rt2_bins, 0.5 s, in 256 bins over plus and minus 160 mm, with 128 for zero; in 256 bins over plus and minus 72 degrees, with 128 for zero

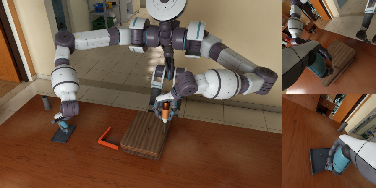R 702 -481 29, 0 1 -100, -52 -85 -1, 0, tips 24 44 133, 27 73 135, 8 54 93. L 631 111 214, 11 4 -99, 33 94 8, 24, tips 21 -34 152, 33 -78 154, 9 -79 154. Base. Camera 1537 259 971, -79 -24 -56, -28 96 -2

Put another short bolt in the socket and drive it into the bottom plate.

0 128 128 128 128 128 128 254 128 128 128 128 128 128 128 128 128 128 128 126 128 128 128 235 128 128 128 128 128 128 128 128 128 128 128 128
